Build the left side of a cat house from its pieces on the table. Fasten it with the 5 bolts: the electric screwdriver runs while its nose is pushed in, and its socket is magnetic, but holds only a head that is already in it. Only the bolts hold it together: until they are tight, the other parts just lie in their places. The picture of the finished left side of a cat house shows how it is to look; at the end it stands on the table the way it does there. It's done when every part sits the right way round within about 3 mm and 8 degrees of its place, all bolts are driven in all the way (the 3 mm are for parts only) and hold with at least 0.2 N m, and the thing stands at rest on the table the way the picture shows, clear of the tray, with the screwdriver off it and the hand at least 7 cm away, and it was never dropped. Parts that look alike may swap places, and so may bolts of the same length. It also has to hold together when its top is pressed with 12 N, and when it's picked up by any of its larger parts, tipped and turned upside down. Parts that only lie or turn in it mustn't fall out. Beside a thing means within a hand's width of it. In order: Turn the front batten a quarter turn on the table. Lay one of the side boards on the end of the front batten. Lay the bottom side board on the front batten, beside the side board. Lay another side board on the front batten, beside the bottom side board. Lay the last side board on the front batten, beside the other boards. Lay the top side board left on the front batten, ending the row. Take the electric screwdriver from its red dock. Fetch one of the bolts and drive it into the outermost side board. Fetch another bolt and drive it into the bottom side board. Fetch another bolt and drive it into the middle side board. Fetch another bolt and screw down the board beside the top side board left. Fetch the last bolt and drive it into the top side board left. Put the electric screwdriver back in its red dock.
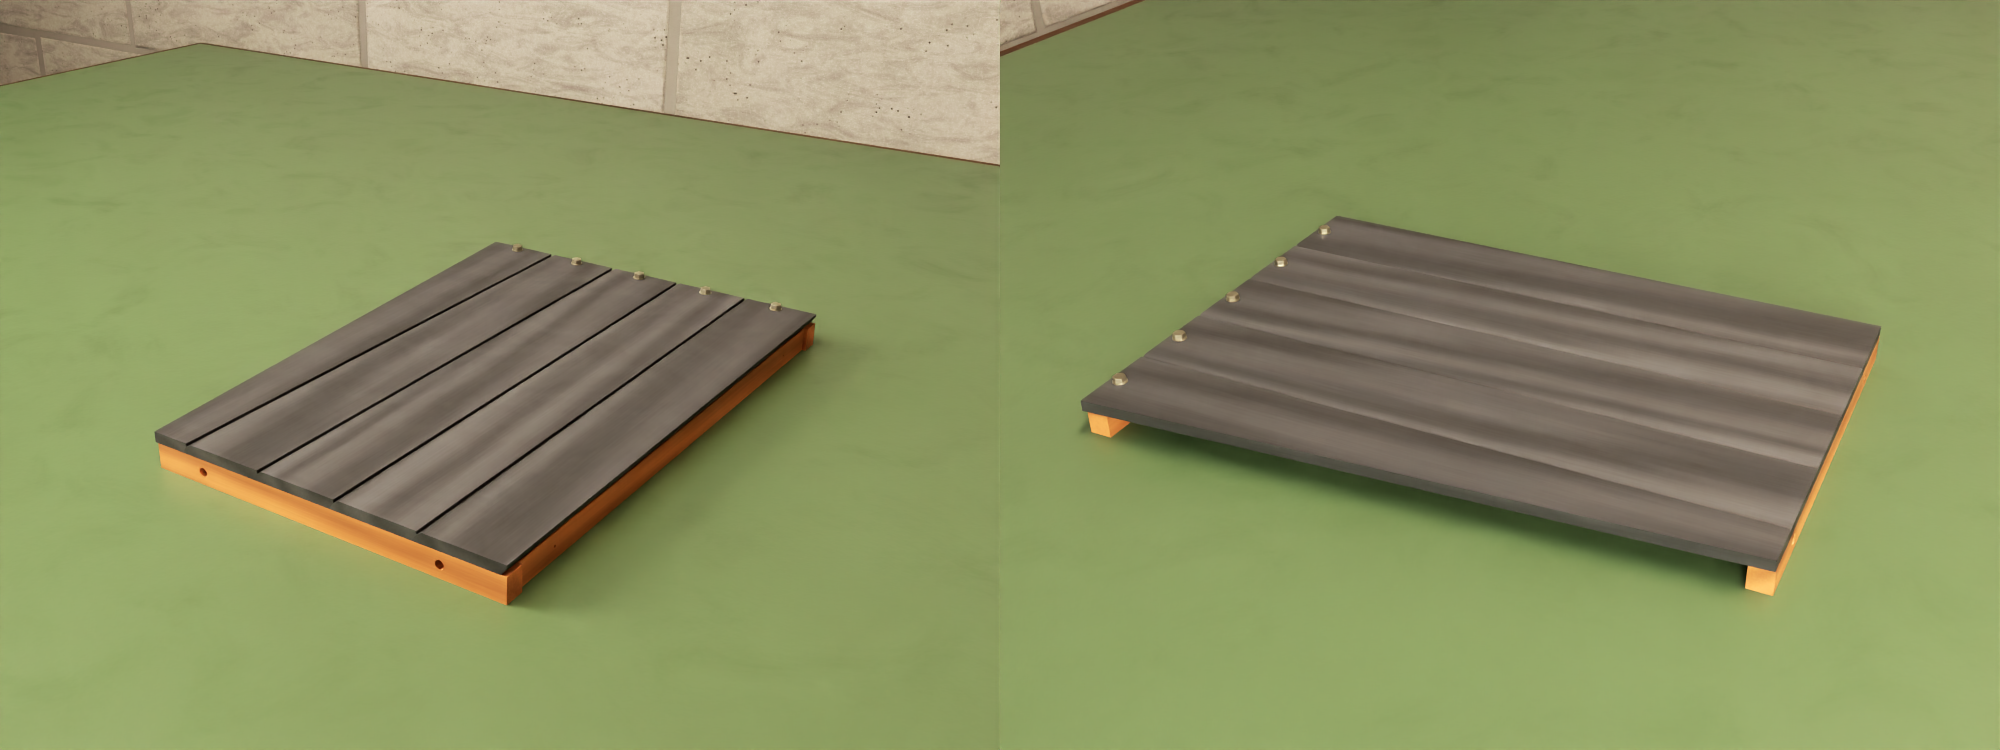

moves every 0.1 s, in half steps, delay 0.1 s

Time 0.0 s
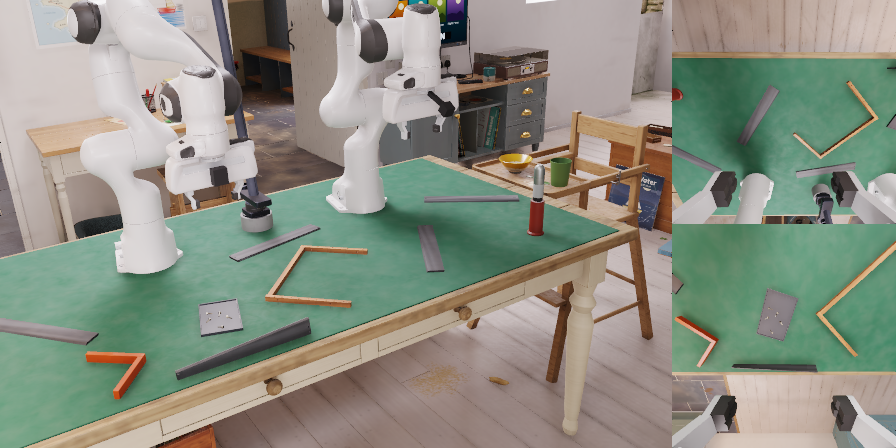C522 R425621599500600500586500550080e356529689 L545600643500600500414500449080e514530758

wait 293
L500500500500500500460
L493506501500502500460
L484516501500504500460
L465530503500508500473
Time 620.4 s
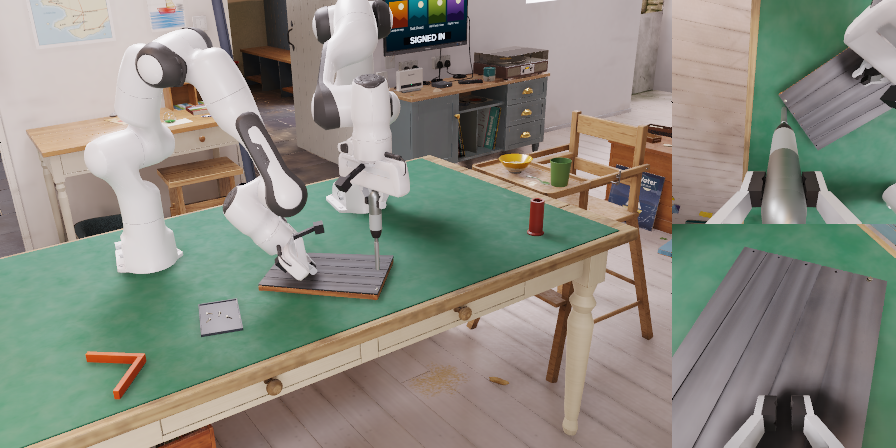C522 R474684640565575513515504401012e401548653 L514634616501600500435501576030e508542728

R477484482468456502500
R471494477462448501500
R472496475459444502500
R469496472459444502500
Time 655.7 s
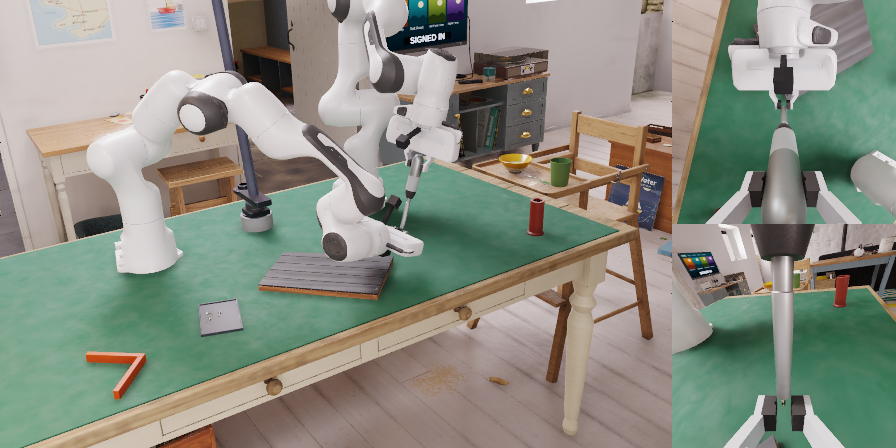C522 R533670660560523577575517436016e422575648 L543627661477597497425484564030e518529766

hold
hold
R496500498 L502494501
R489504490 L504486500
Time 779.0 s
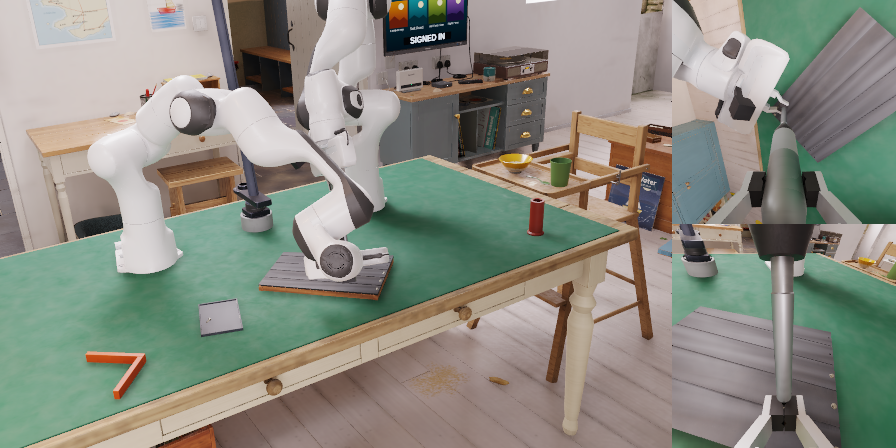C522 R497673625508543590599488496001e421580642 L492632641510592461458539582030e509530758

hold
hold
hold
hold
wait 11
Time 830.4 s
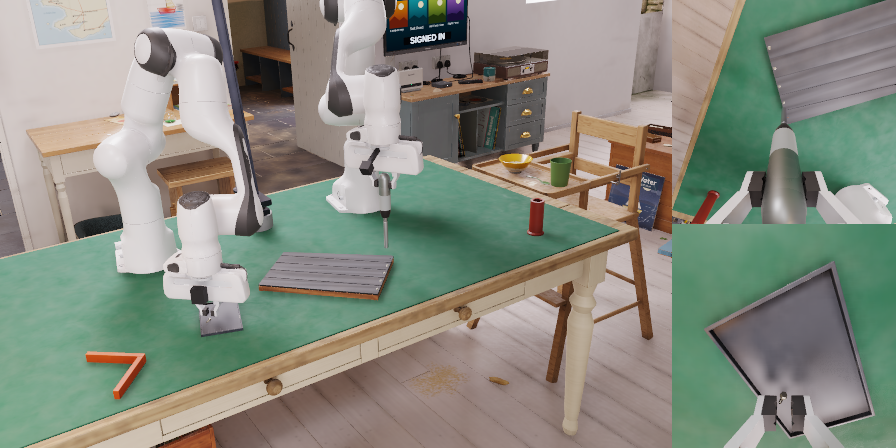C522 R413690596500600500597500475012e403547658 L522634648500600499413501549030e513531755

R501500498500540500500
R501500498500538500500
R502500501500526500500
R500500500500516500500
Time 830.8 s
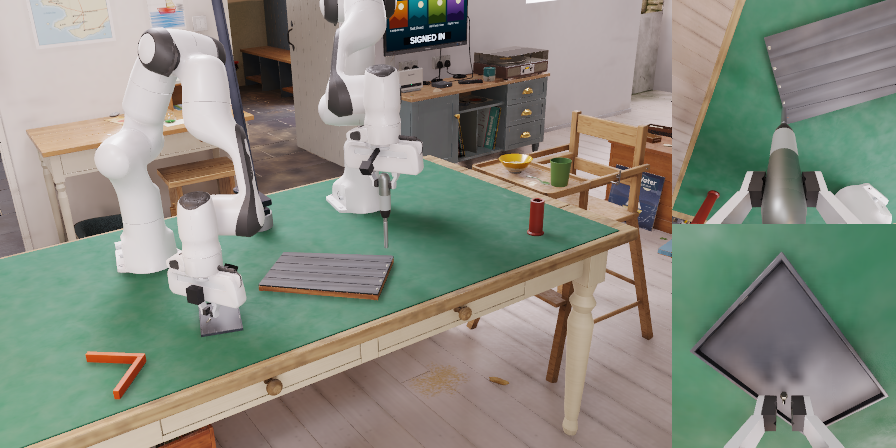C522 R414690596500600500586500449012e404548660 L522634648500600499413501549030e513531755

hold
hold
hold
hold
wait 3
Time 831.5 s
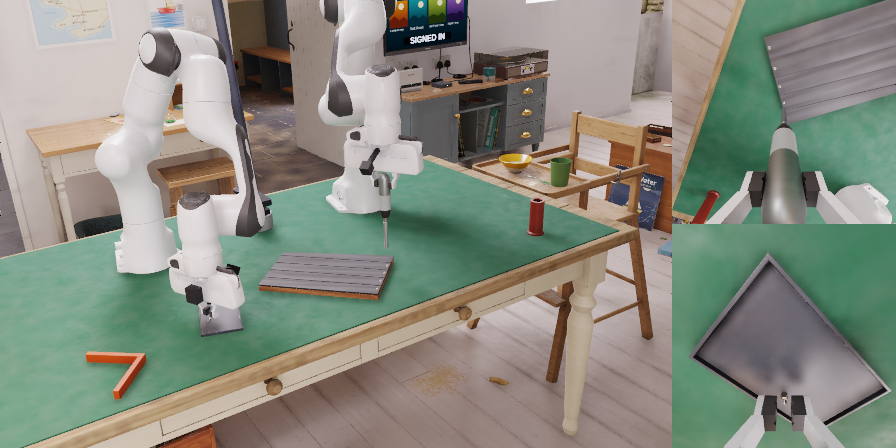C522 R414690596500600500584500446012e405548660 L522634648500600499413501549030e513531755

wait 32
R500500500500498500500
R499500497500492500500
R500498496500482500500
R499498493500464500500e498500495
R501500489500448500500
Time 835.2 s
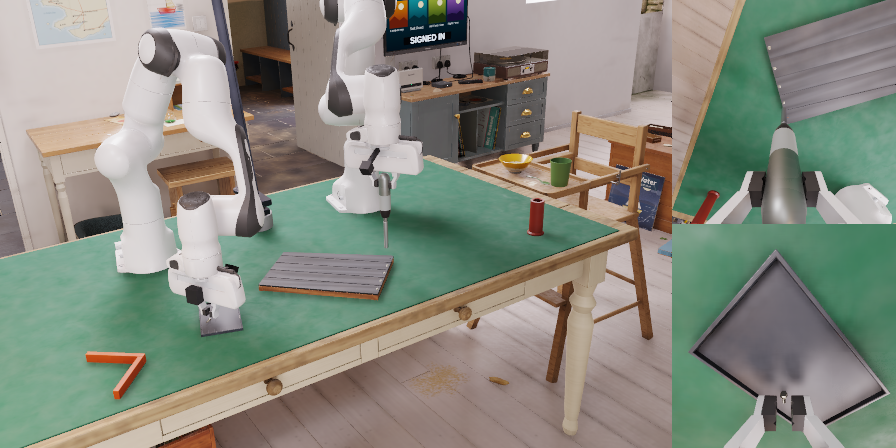C522 R414690595500600500587500451012e404548660 L522634648500600499413501549030e513531755

R499500488500440500500
R500500487500436500500
R499500488500438500500
R498500490500444500500
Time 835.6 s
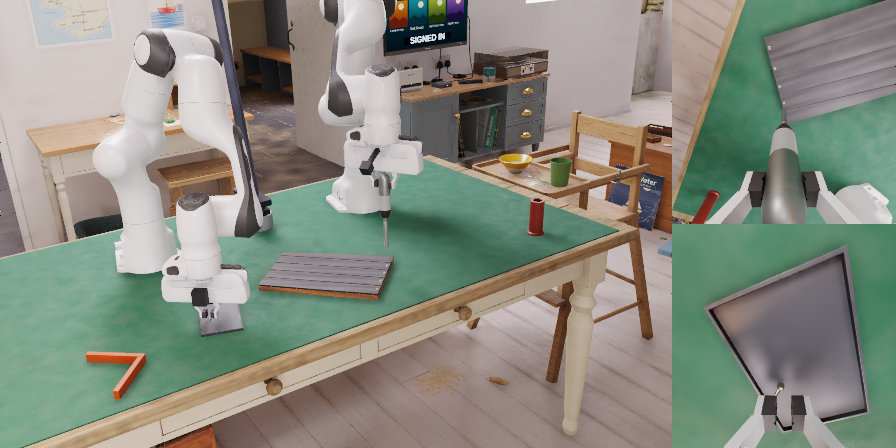C522 R414689593499600500600501492012e403547657 L522634648500600499413501549030e513531755

R499500493501458498500
R500500496501474498500
R499500497500488500500
hold
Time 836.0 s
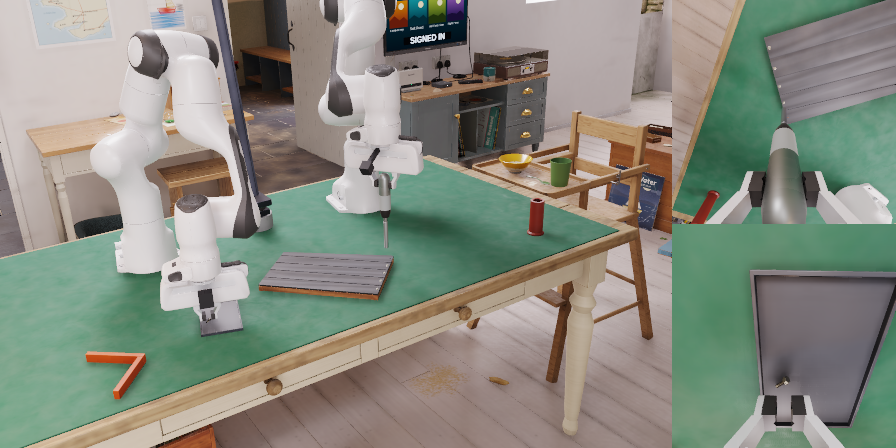C522 R413690591500600500597500525012e400547654 L522634648500600499413501549030e513531755

hold
hold
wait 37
R500500500500502500500
R499500502500510500500
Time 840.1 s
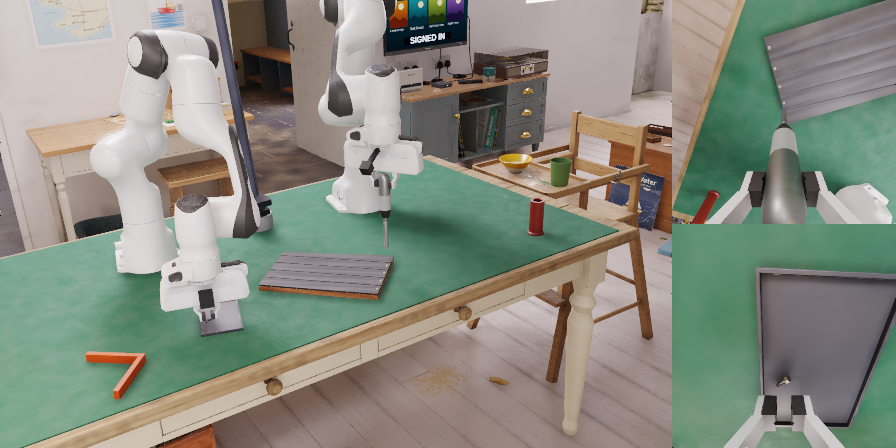C522 R413690591500600500597500526012e400547654 L522634648500600499413501549030e513531755

R499500506500520500500
R497500510501536503500
R497498512501550503500e516504523
R498498513501560503500
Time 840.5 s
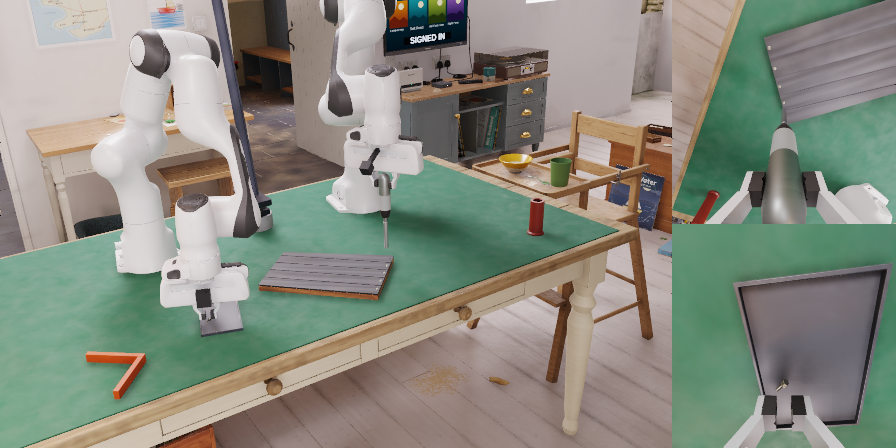C522 R413689592499600501600501506012e401547655 L522634648500600499413501549030e513531755

R502500514499562502500
R503502512498560499500
R504500511498550499500
R504500506498536499500
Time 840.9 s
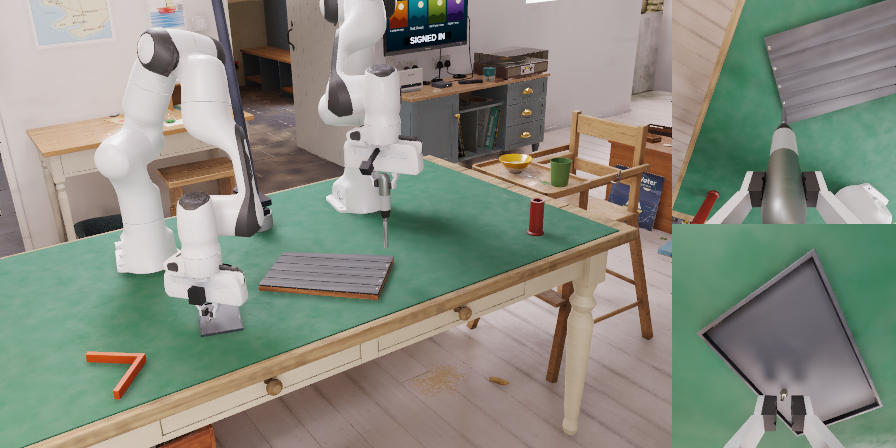C522 R413689595499600500593501462012e404548659 L522634648500600499413501549030e513531755

R503500504498522499500
hold
hold
hold
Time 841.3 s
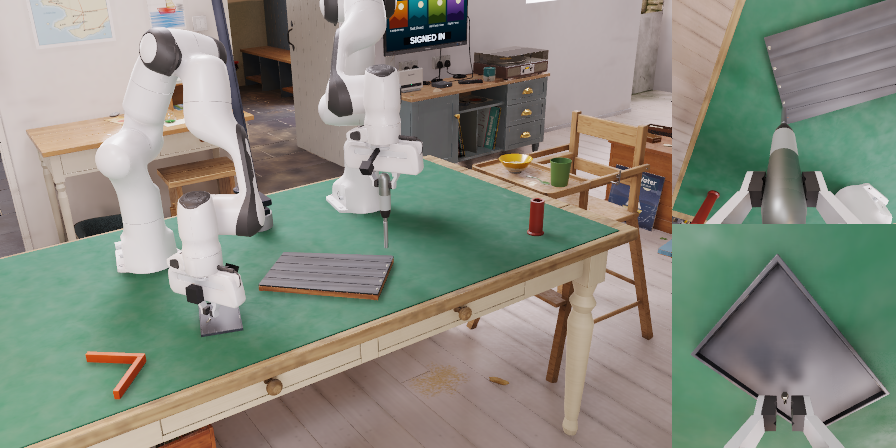C522 R414689596500600500586500449012e405548661 L522634648500600499413501549030e513531755

hold
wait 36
R501500498500496500500
R501500498500488500500
R500500496500474500500
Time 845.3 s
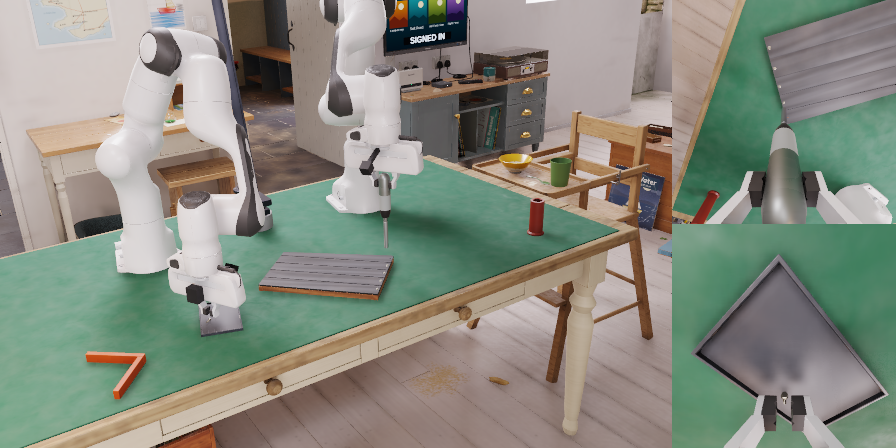C522 R414689596500600500587500451012e405548661 L522634648500600499413501549030e513531755

R499498493501458498500
R499498488501446498500
R500500487500440500500
R500502487500440500500
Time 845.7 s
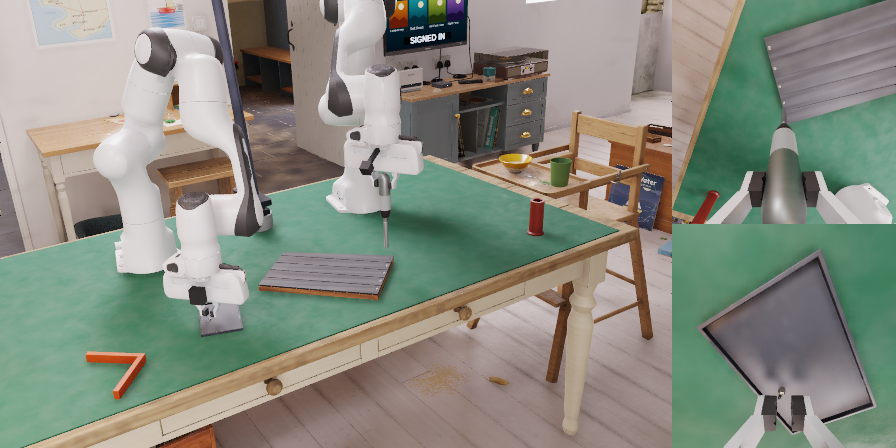C522 R414689594500600500597500477012e403547658 L522634648500600499413501549030e513531755

R499502488500444500500
R498500490500456500500
R499500493500470500500e499502497
R500500496500486500500
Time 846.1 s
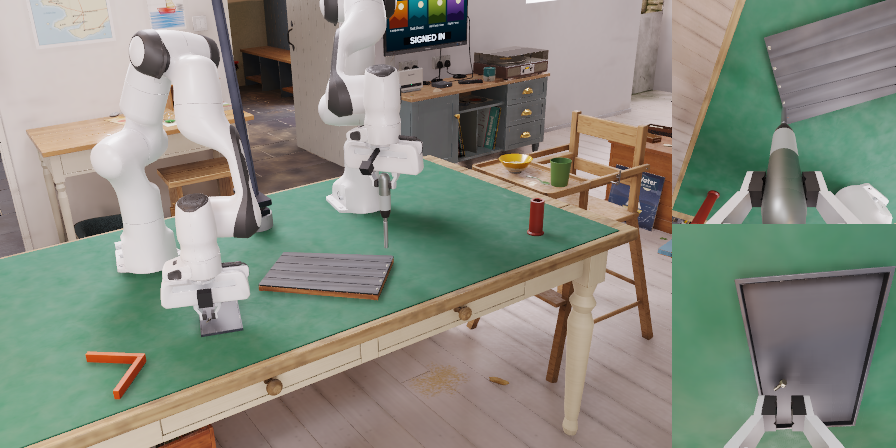C522 R414690592500600500598500518012e401547654 L522634648500600499413501549030e513531755

R500500500500496500500
hold
hold
hold
hold
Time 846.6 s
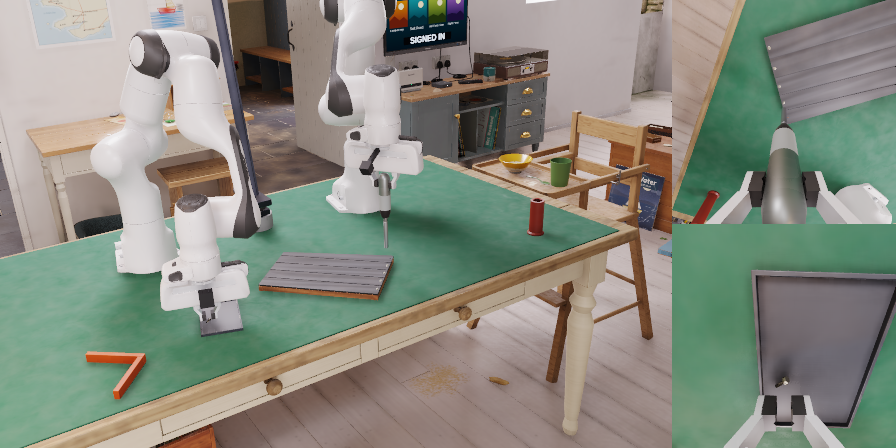C522 R413689591500600500597500525012e401547654 L522634648500600499413501549030e513531755

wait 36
R500500500500504500500
R499498502499510502500
R497500505501524503500
R496500509503538504500
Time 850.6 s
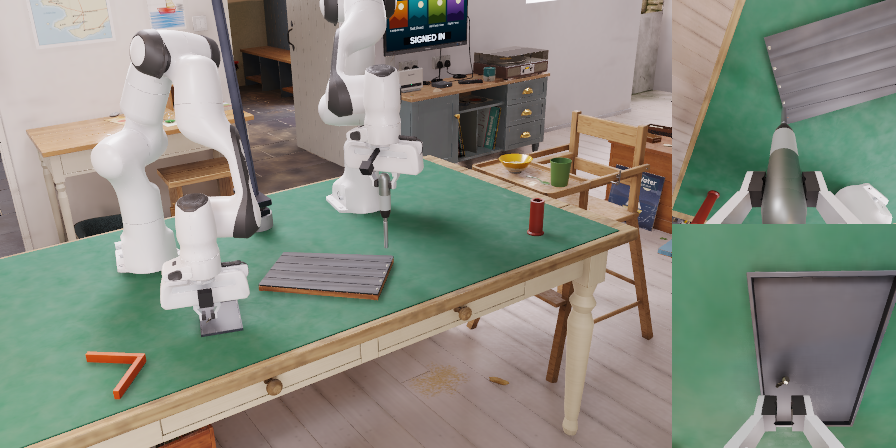C522 R413689591499600500598501519012e401547655 L522634648500600499413501549030e513531755

R495502511501550503500
R499500511499556502500
R501500512500556500500
R504500511499552497500
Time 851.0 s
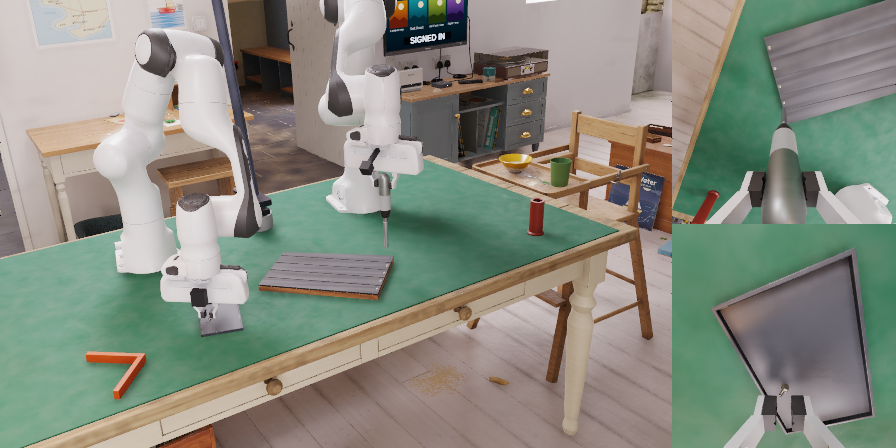C522 R413689594498600501598502481012e403547658 L522634648500600499413501549030e513531755

R503500508496540498500
R504500506498526499500
R503500504500512500500
R500500500500504500500
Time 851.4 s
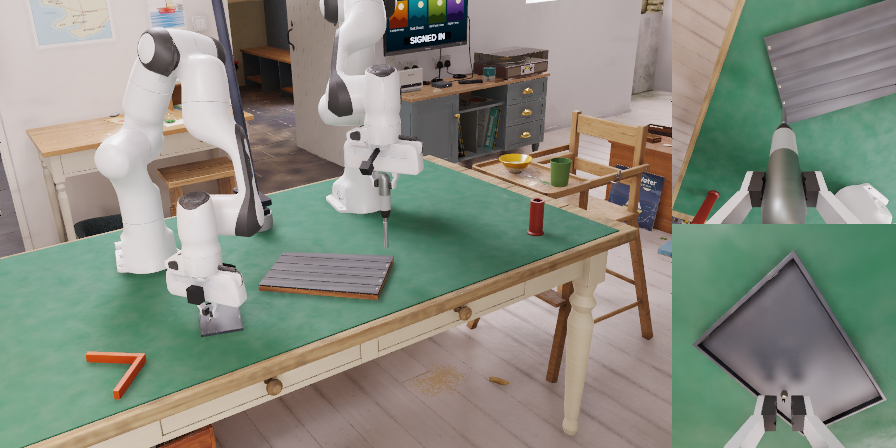C522 R413690596500600500590501456012e404547660 L522634648500600499413501549030e513531755

hold
hold
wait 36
R502500501500504500500
R502504501500510500500
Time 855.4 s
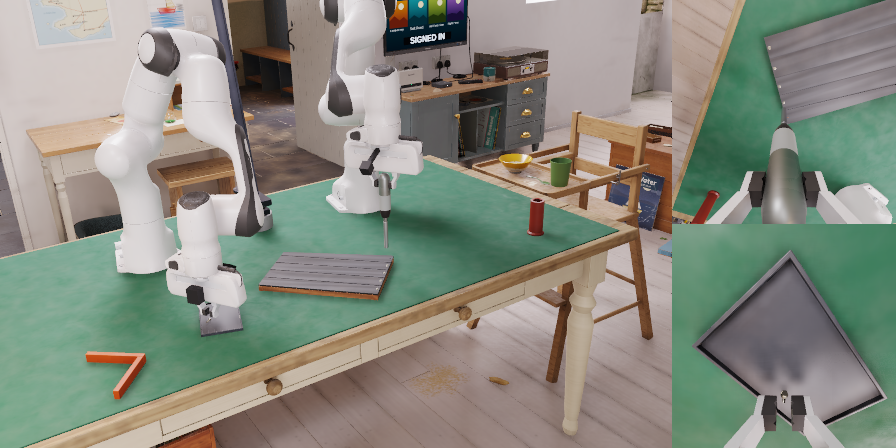C522 R413690595499600500590501455012e404548660 L522634648500600499413501549030e513531755

R502506501500512500500
R502510501500510500500
R502510501
R500508500
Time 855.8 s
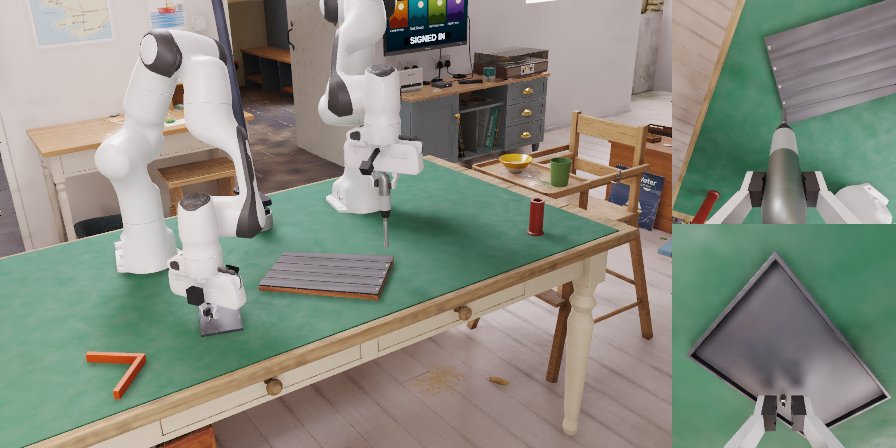C522 R414691596500600500586500449012e405549660 L522634648500600499413501549030e513531755

R498504499
R500504500
hold
R502502501
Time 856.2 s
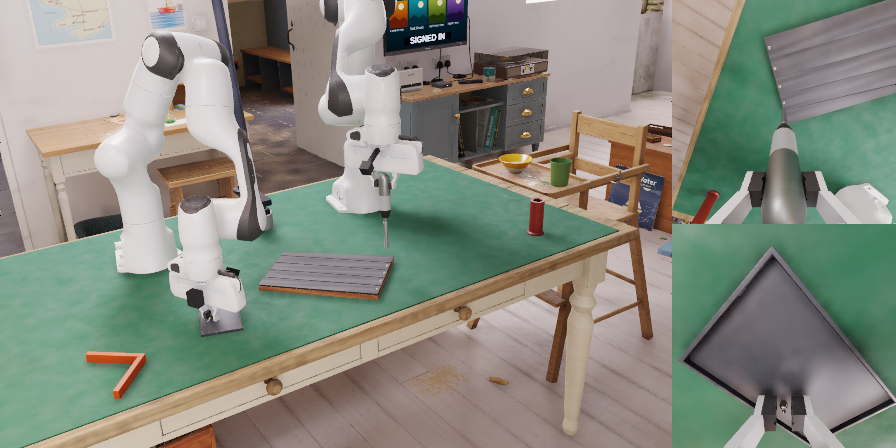C522 R414692596499600500586501449012e406550659 L522634648500600499413501549030e513531755

R500502500500500500495
hold
hold
hold
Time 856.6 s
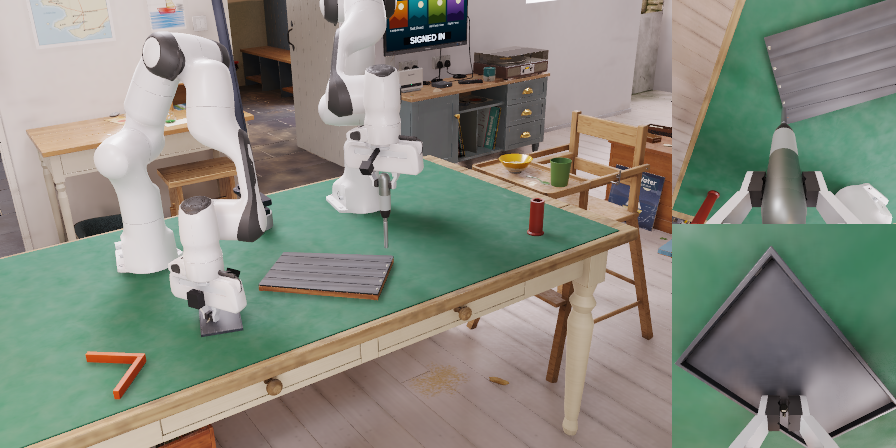C522 R414692596499600500586501449007e407550659 L522634648500600499413501549030e513531755

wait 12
R505498503
R511498505
R514500507
R513502506500500500506
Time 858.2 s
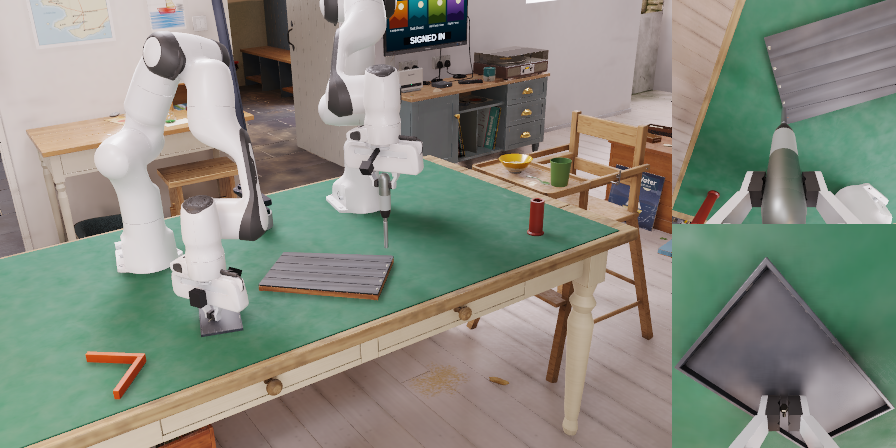C522 R415692596499600500586501449007e407550659 L522634648500600499413501549030e513531755

hold
hold
hold
hold
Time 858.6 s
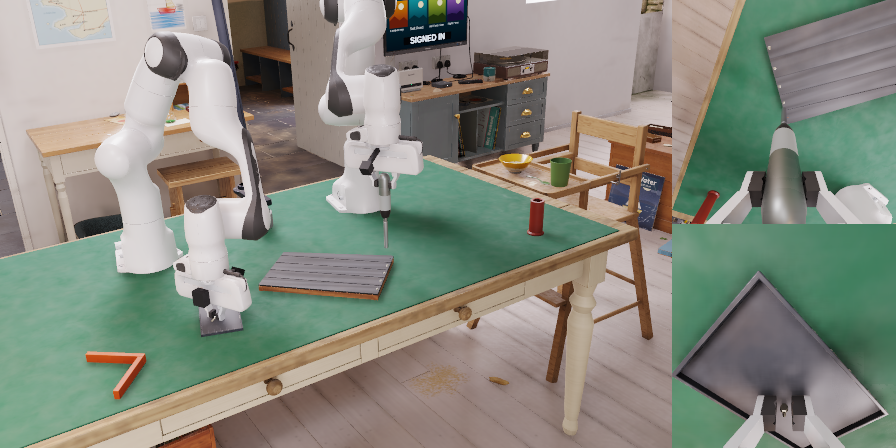C522 R417692597499600500586501449013e407550660 L522634648500600499413501549030e513531755

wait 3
R500498500
R500494500e500498509
R500490500
R500488500
R499490497
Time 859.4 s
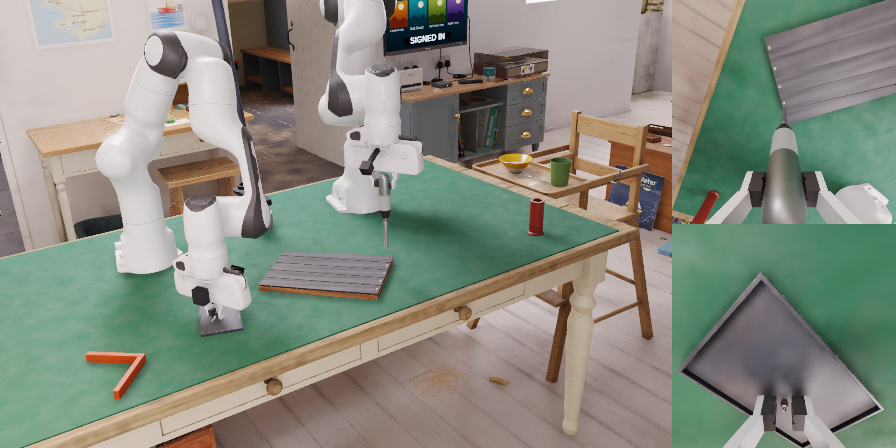C522 R417691597500600500586500449013e407549661 L522634648500600499413501549030e513531755

R495494491
R492496485
R489498481
R490500484
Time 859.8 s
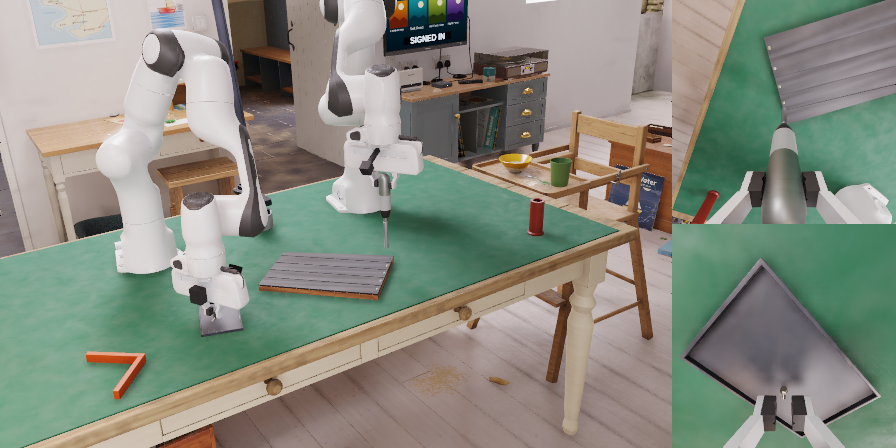C522 R416690595499600500586501449013e406549661 L522634648500600499413501549030e513531755

R494500490
hold
hold
hold
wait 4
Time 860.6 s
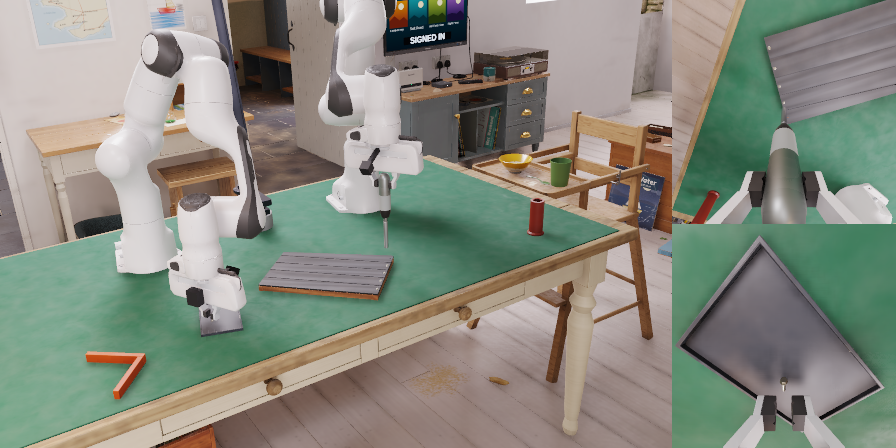C522 R414690593500600500586501449013e406549660 L522634648500600499413501549030e513531755

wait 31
R500502500
R500508500
R500512500
R500510500
R500506500
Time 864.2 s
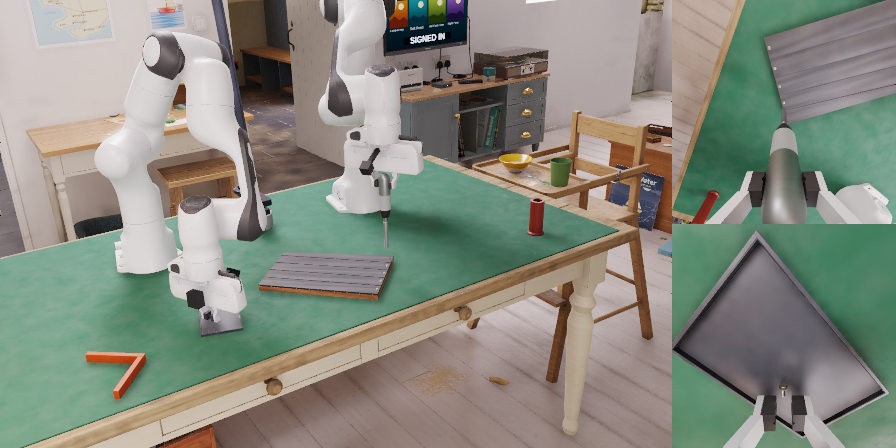C522 R415691593500600500586500449013e407550659 L522634648500600499413501549030e513531755

R500504500
R500504500
hold
hold
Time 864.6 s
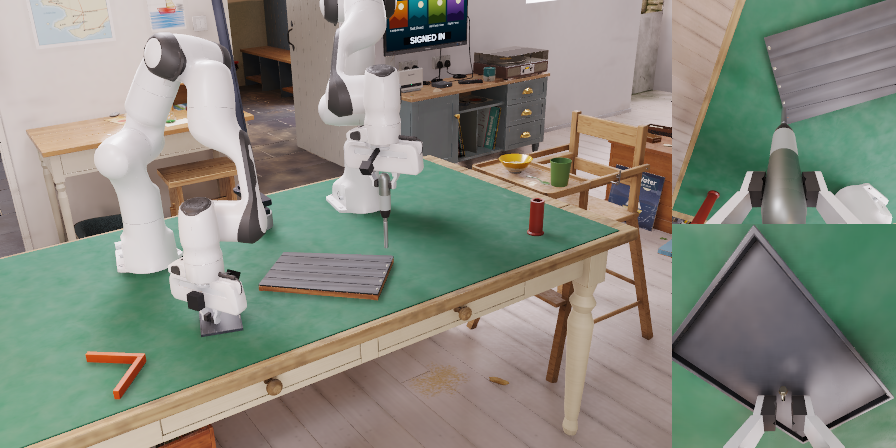C522 R415692593499600500586501449013e407551658 L522634648500600499413501549030e513531755

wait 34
R500502500
hold
R500502500
R500500500500500500488
hold
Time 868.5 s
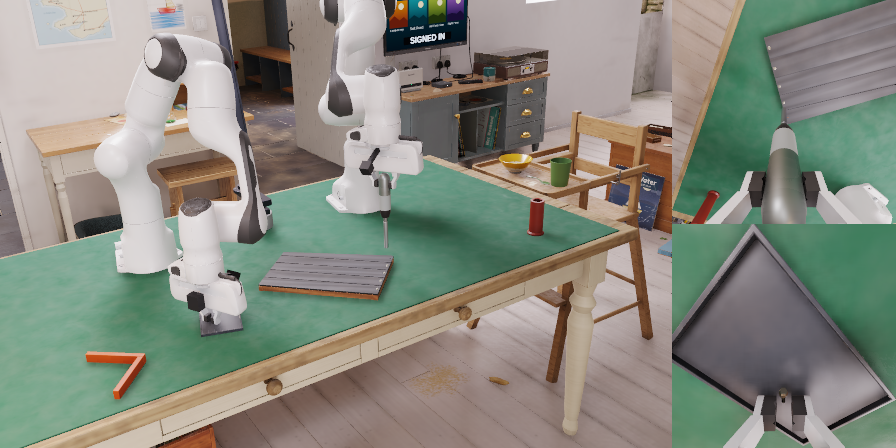C522 R415693593500600500586501449013e408551658 L522634648500600499413501549030e513531755

R500500500
hold
hold
hold
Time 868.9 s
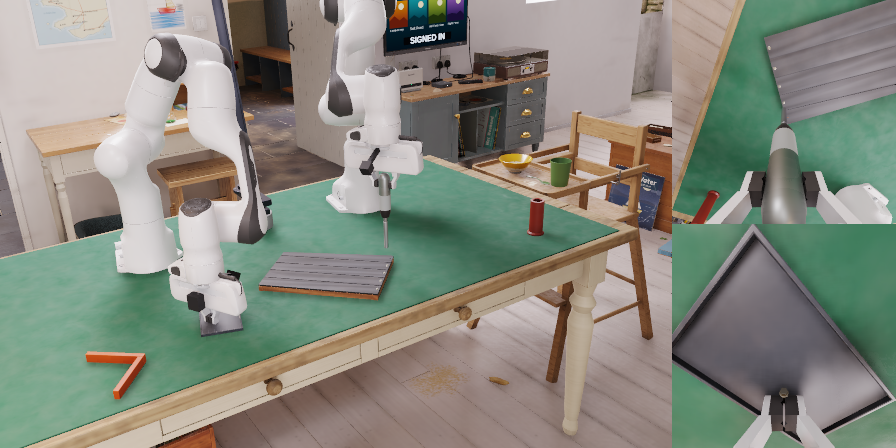C522 R415693593499600500586501449002e408551658 L522634648500600499413501549030e513531755

hold
R500498500
R500494500
R502484501
R502474501
R500472500
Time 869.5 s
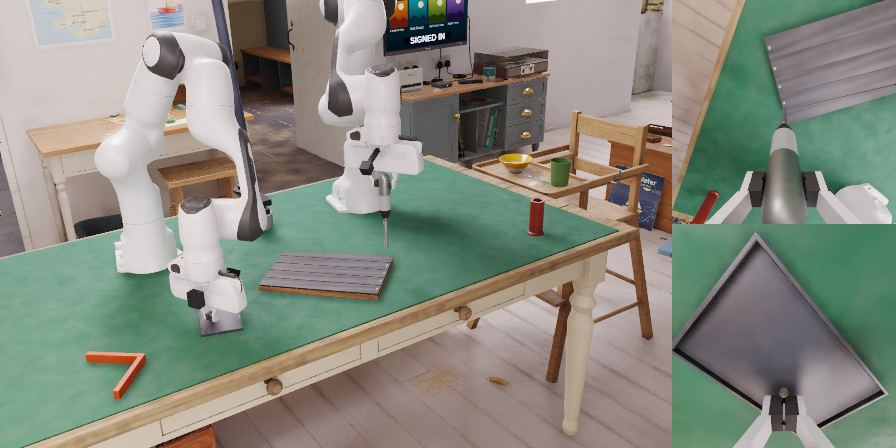C522 R415690593500600500586500449002e407550659 L522634648500600499413501549030e513531755

R500478500
R500488500
hold
hold
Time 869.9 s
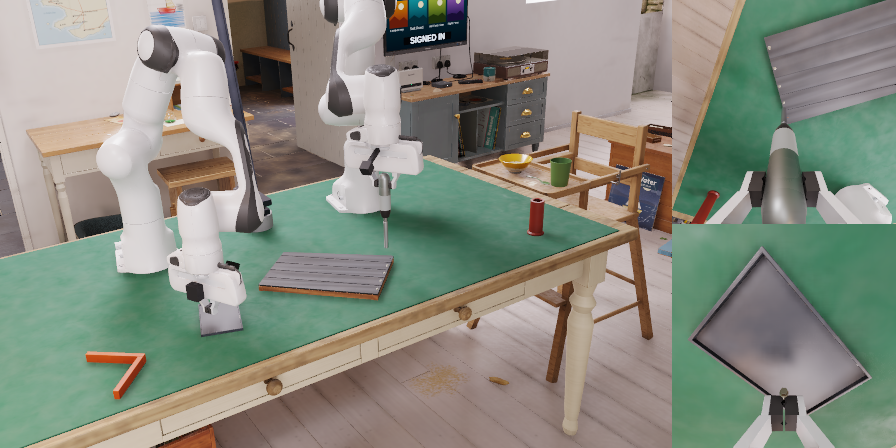C522 R415686593500600500586501449002e404547661 L522634648500600499413501549030e513531755

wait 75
R500498500
R500490500 L495498497500496504500
R502480501 L487498496500492513500
R510474507503504495500 L473500491499482526500
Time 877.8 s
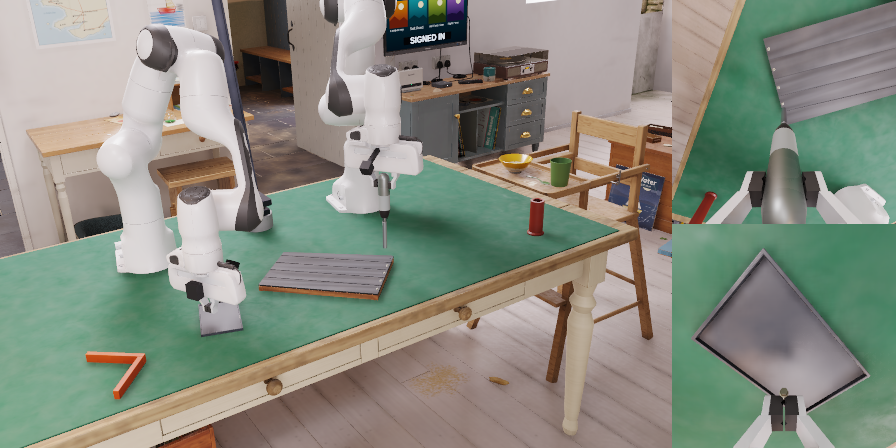C522 R415685593500600500586500449002e403546662 L521634647498600499412499547030e513531755

R523472518507510490500 L460502487498474537500
R545478531512518484500 L451504483496468545500
R567486546516524477500 L448502479494466550500
R582494555519528469500 L448502479494464553500
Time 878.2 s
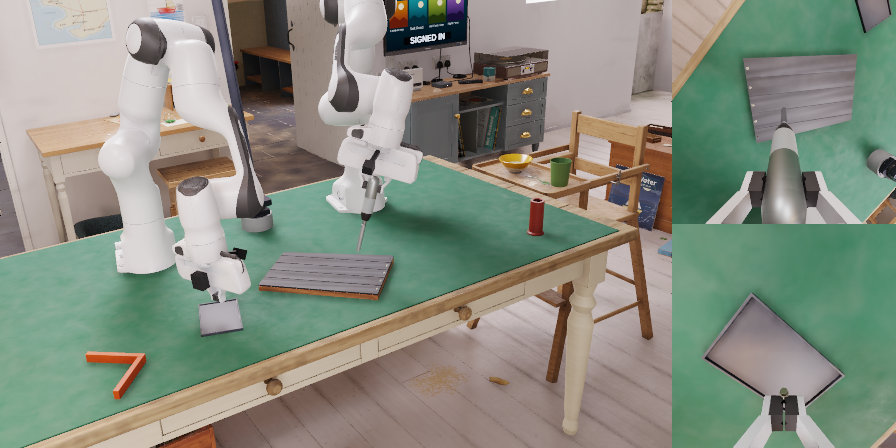C522 R422680598509599506580496440002e397542664 L512635644471595494408474530030e513531752

R588494556523530467500e496496505 L448500479494464553500
R590496557523532467500 L451506481495470542500
R592496558523532467500 L459512484496478531500
R590496557523532467500 L469516490498488519500
